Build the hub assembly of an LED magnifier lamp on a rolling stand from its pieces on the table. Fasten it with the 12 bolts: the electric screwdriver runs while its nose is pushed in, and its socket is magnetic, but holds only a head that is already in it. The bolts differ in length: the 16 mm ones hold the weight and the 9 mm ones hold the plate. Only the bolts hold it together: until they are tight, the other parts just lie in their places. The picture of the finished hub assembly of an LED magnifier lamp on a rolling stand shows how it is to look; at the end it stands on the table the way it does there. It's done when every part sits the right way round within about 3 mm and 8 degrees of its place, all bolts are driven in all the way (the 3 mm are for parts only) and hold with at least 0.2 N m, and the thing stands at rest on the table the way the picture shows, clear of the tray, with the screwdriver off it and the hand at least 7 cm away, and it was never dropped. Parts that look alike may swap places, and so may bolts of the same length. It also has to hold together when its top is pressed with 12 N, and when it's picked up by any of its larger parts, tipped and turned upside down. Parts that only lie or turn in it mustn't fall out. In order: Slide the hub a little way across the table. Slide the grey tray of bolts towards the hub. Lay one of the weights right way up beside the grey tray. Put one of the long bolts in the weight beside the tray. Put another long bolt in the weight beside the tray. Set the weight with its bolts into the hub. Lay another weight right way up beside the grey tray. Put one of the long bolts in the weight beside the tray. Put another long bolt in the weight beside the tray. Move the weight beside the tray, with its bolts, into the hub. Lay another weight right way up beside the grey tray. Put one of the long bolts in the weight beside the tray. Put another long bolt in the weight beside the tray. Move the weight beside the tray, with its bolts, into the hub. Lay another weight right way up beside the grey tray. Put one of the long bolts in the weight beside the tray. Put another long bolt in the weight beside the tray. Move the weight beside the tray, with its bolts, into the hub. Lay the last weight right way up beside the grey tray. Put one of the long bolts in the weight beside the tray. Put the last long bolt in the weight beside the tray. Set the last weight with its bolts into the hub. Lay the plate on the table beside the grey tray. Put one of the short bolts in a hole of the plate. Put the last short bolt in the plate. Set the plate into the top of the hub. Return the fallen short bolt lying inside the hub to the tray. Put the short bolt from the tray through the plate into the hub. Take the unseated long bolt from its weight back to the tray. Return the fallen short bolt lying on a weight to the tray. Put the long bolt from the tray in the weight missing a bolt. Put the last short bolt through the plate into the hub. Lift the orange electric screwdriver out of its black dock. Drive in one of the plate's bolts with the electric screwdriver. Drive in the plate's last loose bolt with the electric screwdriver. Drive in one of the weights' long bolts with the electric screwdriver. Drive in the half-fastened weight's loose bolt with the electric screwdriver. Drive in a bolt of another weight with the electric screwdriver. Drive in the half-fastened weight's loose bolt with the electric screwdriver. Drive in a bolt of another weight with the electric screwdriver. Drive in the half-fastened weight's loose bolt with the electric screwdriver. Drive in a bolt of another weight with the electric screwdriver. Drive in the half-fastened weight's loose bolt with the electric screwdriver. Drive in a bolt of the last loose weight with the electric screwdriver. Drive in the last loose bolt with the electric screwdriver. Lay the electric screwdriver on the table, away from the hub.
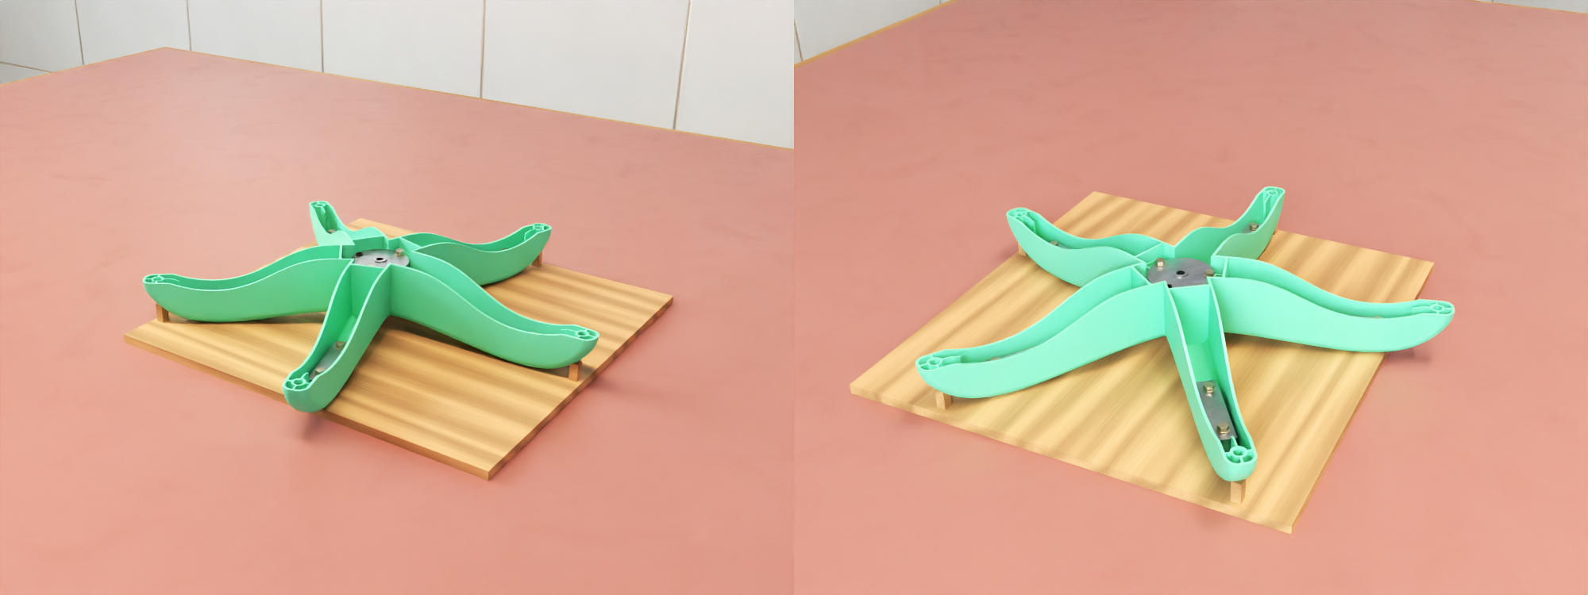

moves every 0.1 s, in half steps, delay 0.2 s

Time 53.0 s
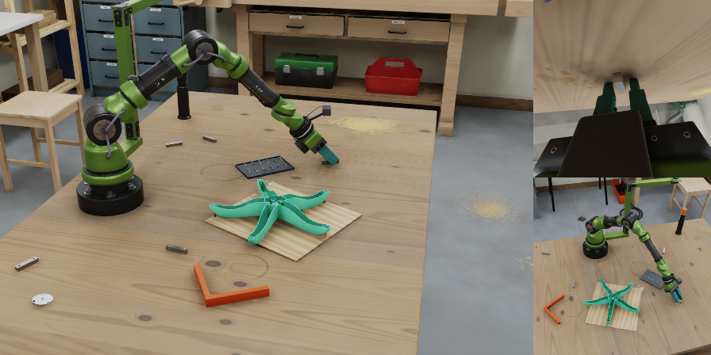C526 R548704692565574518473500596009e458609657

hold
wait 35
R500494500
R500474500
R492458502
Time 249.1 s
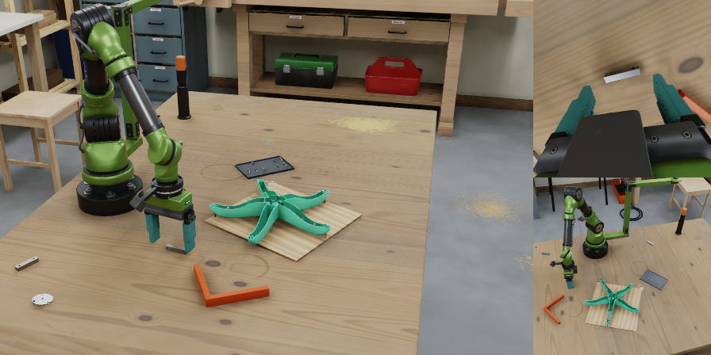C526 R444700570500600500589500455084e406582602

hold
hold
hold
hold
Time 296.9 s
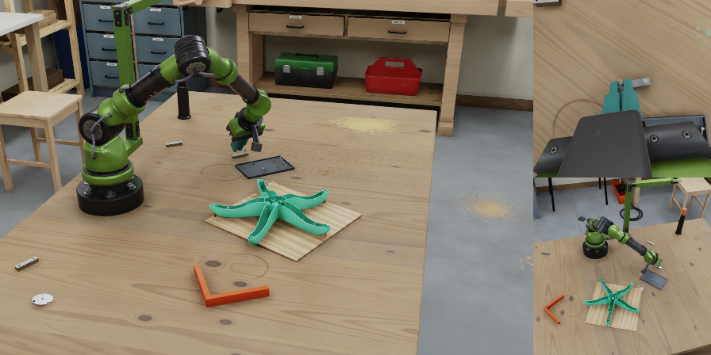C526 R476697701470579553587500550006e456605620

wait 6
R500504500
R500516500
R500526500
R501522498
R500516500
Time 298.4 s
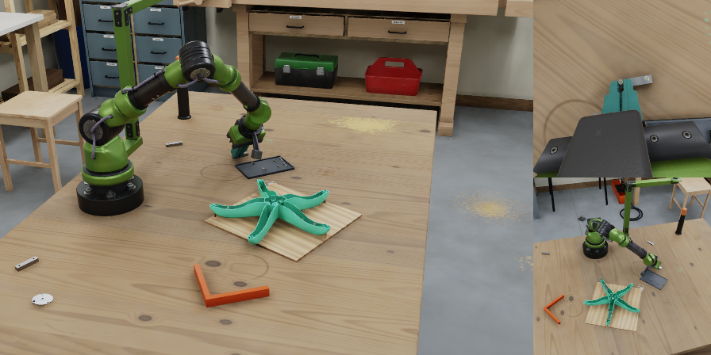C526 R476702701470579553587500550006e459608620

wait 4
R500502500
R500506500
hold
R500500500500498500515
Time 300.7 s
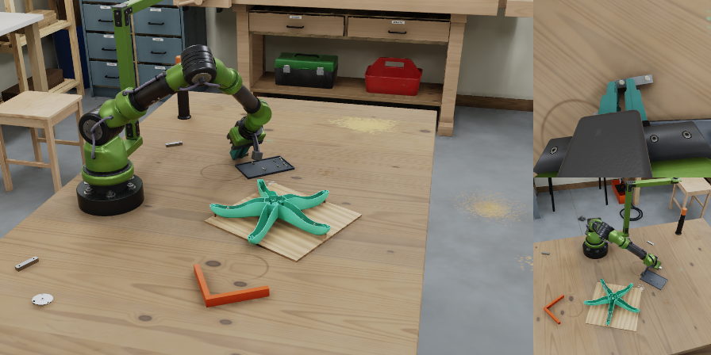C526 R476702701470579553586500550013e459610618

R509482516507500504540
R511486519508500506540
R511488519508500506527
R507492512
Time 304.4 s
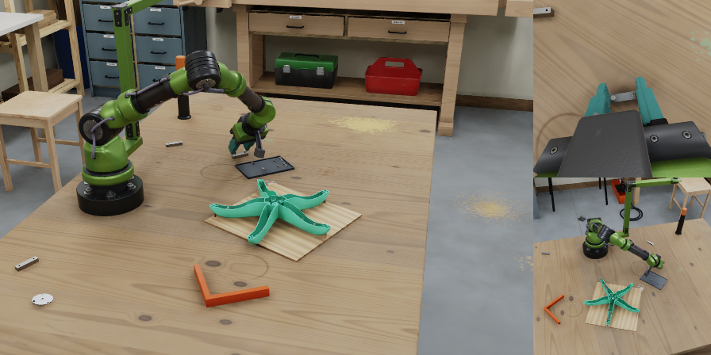C526 R478700707467574558587499550039e462613619

hold
hold
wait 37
Re508528477
hold
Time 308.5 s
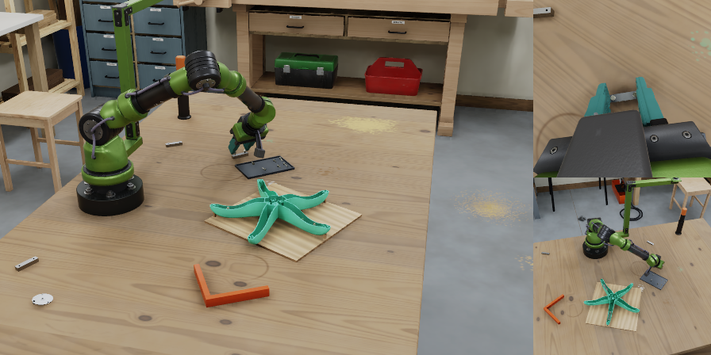C526 R478700707467574558587499550039e462613619

hold
hold
hold
hold
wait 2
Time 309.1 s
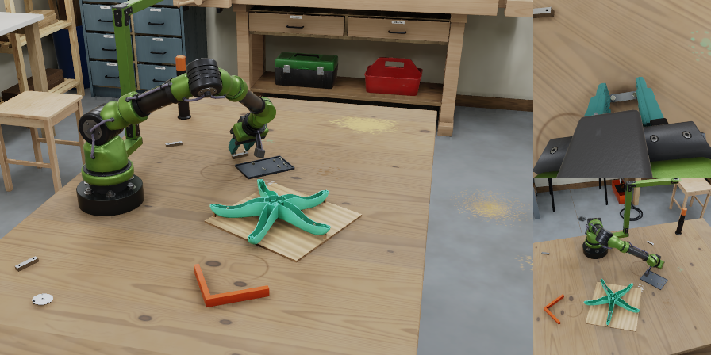C526 R478700707467574558587499550039e463617616

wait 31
R500498500
R500478500
R502456501
R507446493500508500500
R514446483500520500500
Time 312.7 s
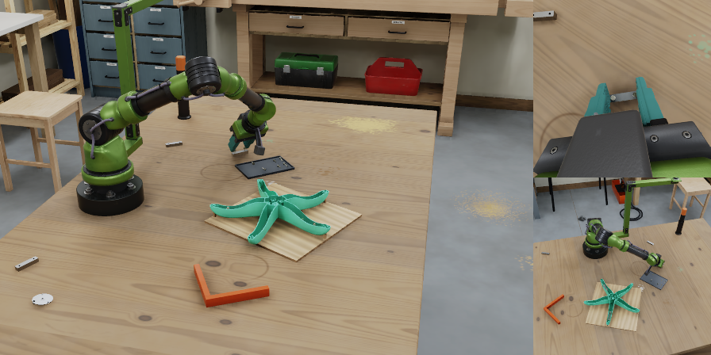C526 R478697707467574558587499550039e462616616

R518460476500528500500
R521474476501534498500
R523484472501536498500
R524490471500536500500
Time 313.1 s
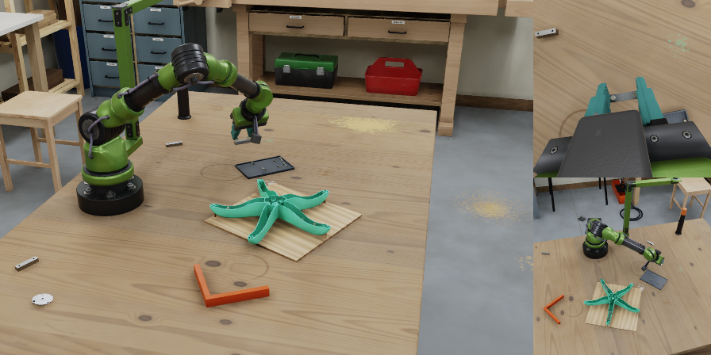C526 R481687703478574563594499535039e455607612

R524492471500536500500
R526494469501536498500
R524496468499536497500
R524496468498536499500
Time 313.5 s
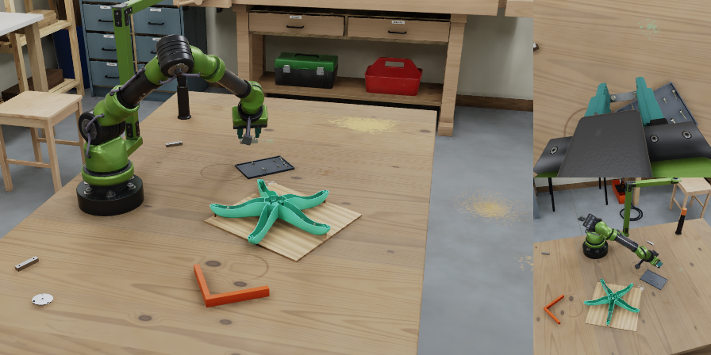C526 R487684696499574567600498504039e446600606

R524498468498536499500
R524500468499536497500
R524500468501536498500
R525500466500536500500
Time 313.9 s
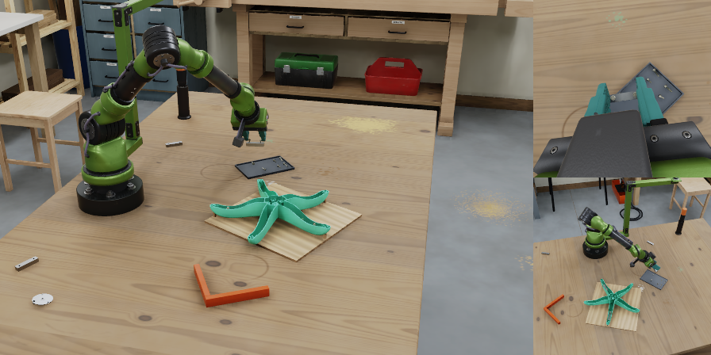C526 R493684689519574564597496476039e440595605

R523500465498536499500
R523500465498536499500
R523500465498536499500
R522500467499536497500
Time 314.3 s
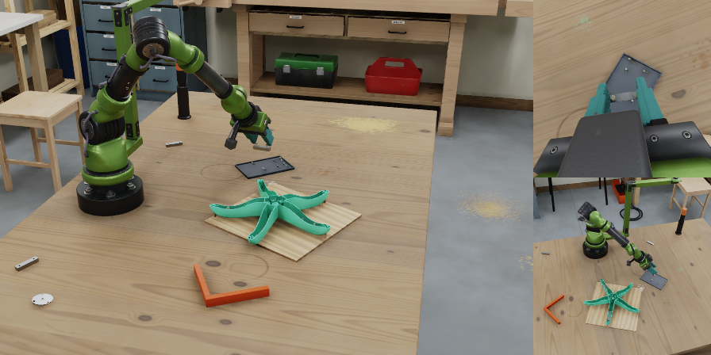C526 R498684681536574556587496450039e435590607

R522500464499536497500
R522500464498536499500
R522500464499536502500
R522500464500536500500
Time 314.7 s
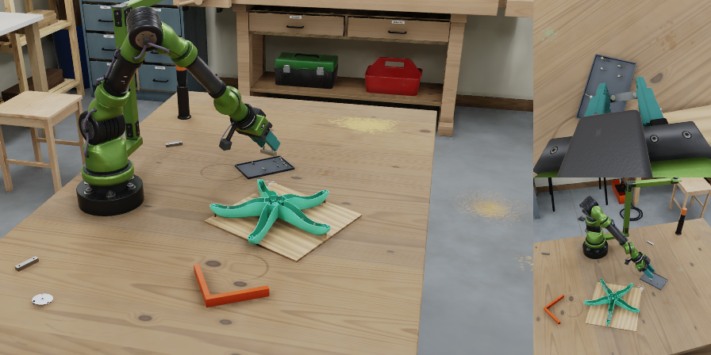C526 R503684673551574544570494428039e431586613

R520500463498536499500
R520500463498536499500
R520498463498536499500
R518498462498538499500
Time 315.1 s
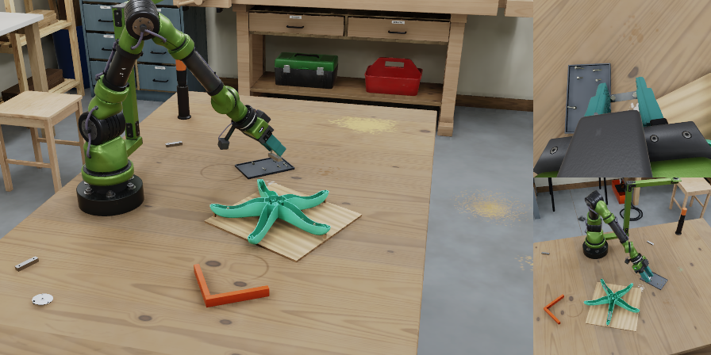C526 R507684666560574530550494414039e429583620

R518500462497538501500
R518500462497536501500
R518498462498536499500
R518500462498536499500
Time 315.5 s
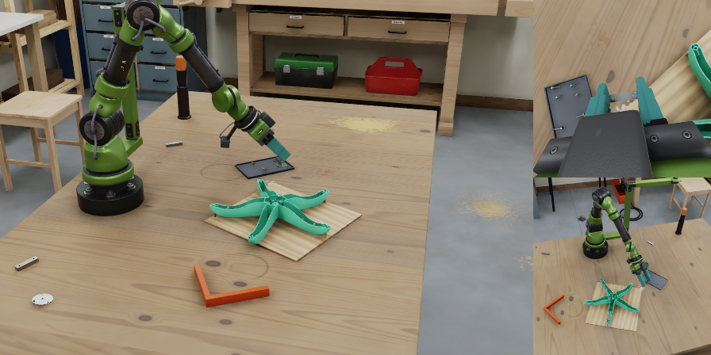C526 R511684657566574511524493403039e428581631

R516502462497536501500
R516500462497536501500
R516500462498536499500
R517500461500538500500
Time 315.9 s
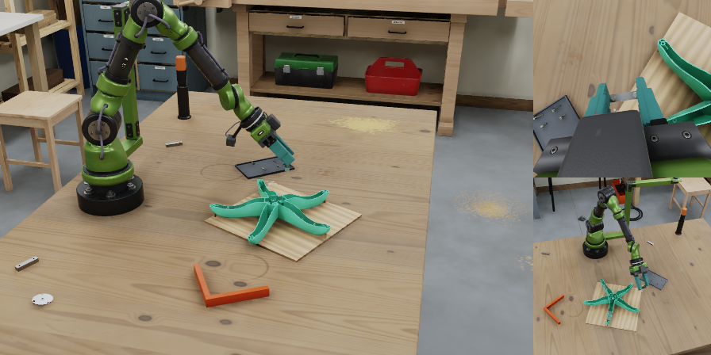C526 R515684649566574491497491400039e429581638

R514500461500538500500
R513502463499536502500
R514502461497536501500
R513502463497536501500
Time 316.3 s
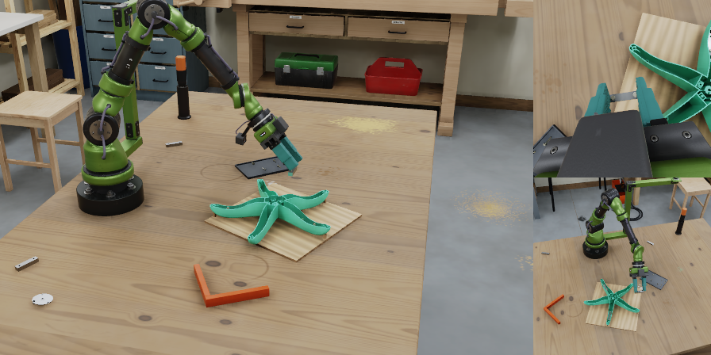C526 R518684640561574473469490405039e432583641

R513504463500536500500
R513506463500536500500
R513508463497536501500
R512510465497536501500
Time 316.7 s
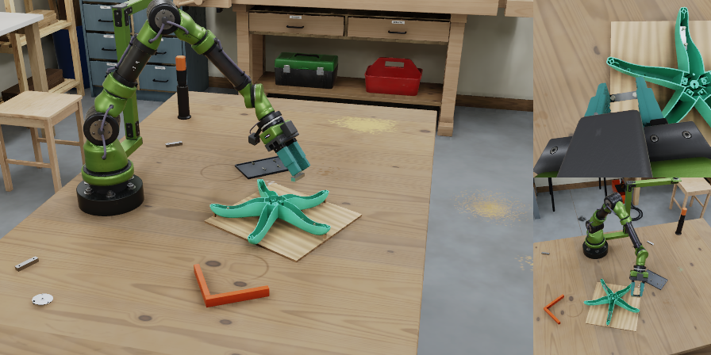C526 R521685632551574456444489418039e438587642

R512512465500536500500
R511512466500534500500
R510512471499530502500
R507510478499522502500
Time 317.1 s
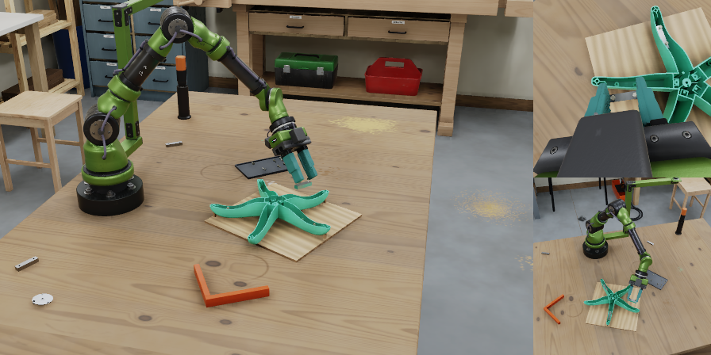C526 R524687623534574442422488438039e447594644

R503504488498512499500
hold
hold
hold
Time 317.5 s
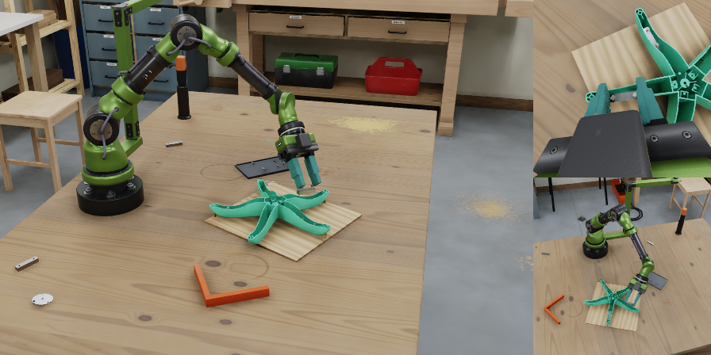C526 R525689620528574438416487447039e450597644

Re496500524
hold
hold
hold
hold
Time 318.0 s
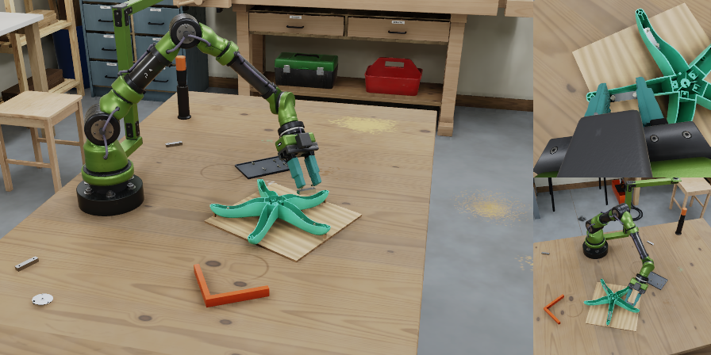C526 R525689620528573438416488447039e450597647

R500500500
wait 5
R503504495
R508510488
R508516488
R503522495
R500522500
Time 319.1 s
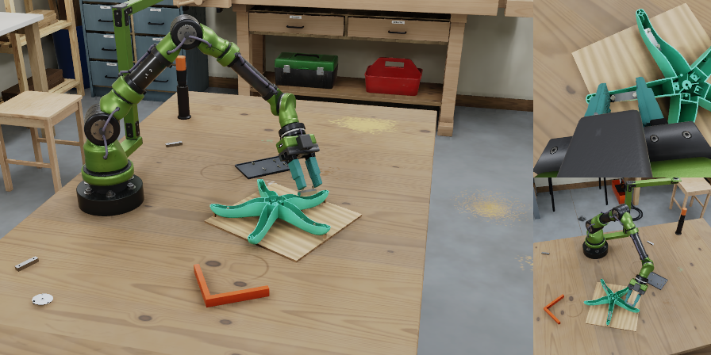C526 R526690619528573438416488447039e451598647

R499518502
R500514500
R500512500
hold
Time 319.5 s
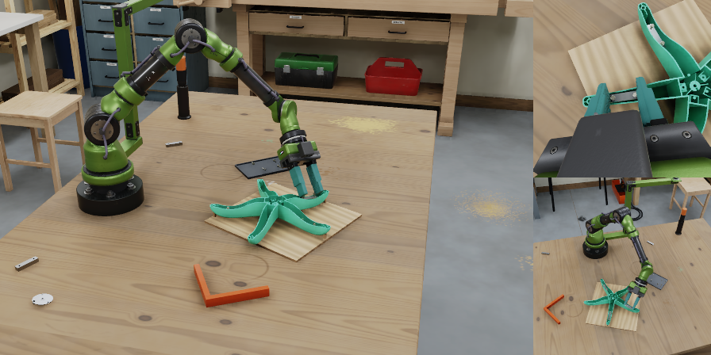C526 R526695618528573438416488447039e453600647

hold
R500502500502500501500
hold
hold
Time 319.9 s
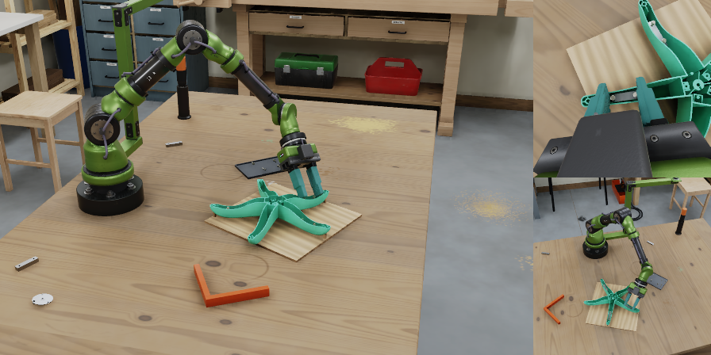C526 R526696618528573438416488447039e454601647

Re503500481
R500502500500500500515
R500502500500500500506
hold
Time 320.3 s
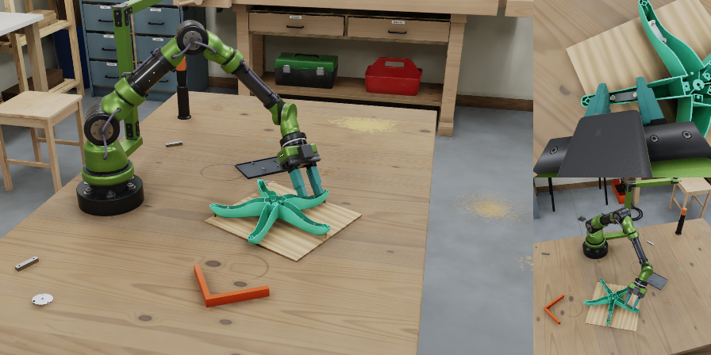C526 R526696618528574438416488447039e454601645

hold
hold
hold
hold
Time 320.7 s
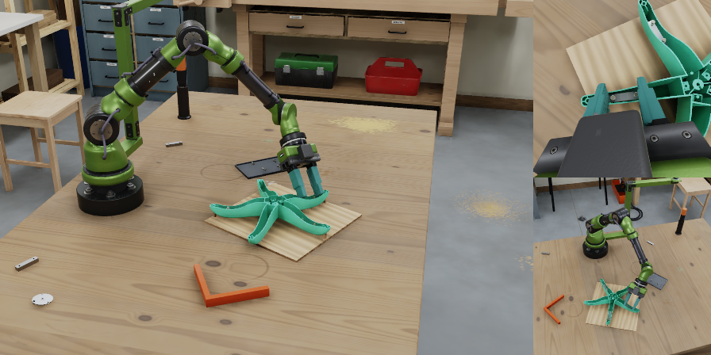C526 R526696618528574438416488447044e454600645

hold
R500500500
hold
R501498498
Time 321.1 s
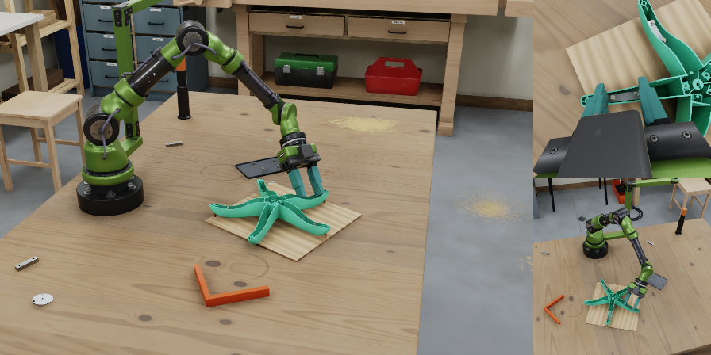C526 R526696618528574438416488447045e454600645

hold
hold
hold
hold
